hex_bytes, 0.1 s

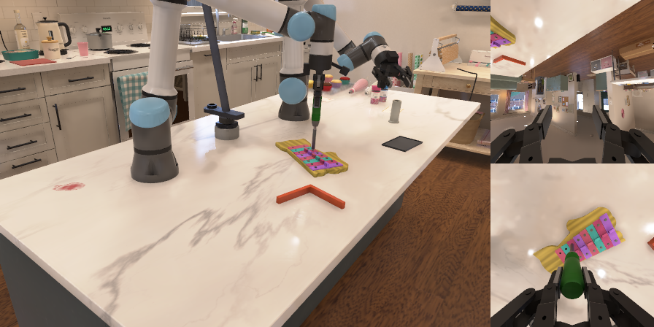R 248 309 1279, 0 100 0, -19 0 -98, 29. L 546 266 1361, 10 42 -90, 99 0 11, 61. Camera 516, 0 39 92, 100 -1 0

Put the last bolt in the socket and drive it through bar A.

800800819800800800FFF80080080080080080049E
